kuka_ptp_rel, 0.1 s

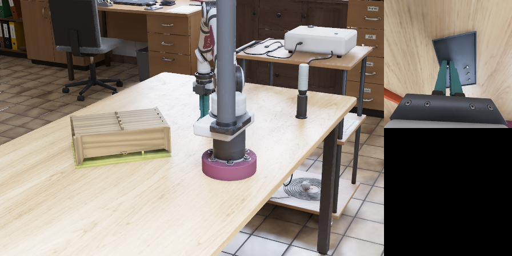R joints 52 53 86 -12 48 -153, 284 -365 775, 0 0 -100, -100 4 0, 6. Camera -715 1460 1517, 47 -81 -35, -87 -49 -2

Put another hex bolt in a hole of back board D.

PTP_REL {A1 0.00, A2 -0.27, A3 0.05, A4 -0.08, A5 0.27, A6 -0.08}
GRIP(0.0)
